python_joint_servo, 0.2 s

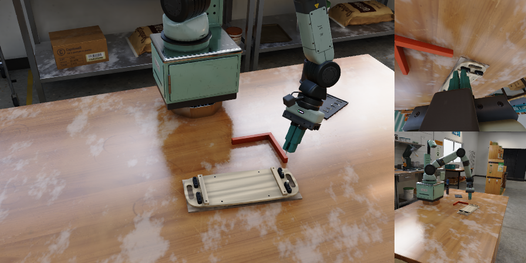R joints -32 53 5 108 -55 37 -32, 413 152 837, 20 -39 -90, 89 46 -1, 6. Camera 1178 -361 1541, -77 24 -59, 30 95 0
arm.servo_j([-0.566, 0.922, 0.083, 1.885, -0.957, 0.641, -0.567])
arm.gripper.move(0.006)

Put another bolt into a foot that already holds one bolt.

arm.servo_j([-0.580, 0.986, 0.043, 1.814, -0.941, 0.699, -0.524])
arm.gripper.move(0.004)
